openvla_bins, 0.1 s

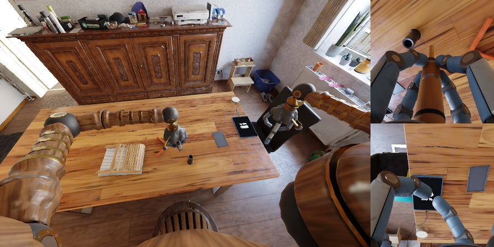R 554 25 833, 1 61 79, -80 -47 37, 9, tips 0 -15 163, 146 0 158, 0 14 163, -146 0 158. L -49 134 840, 8 61 78, -92 35 -18, 23, tips 0 21 179, 23 0 179, 0 -22 179, -20 0 178. Base. Camera 992, 0 -61 -79

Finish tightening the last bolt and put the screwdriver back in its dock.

128 128 128 128 128 128 13 128 128 128 128 128 128 128 128 128 128 128 128 140 131 128 128 128 132 11 128 128 128 128 128 128 128 128 128 128 128 128 128 128 128
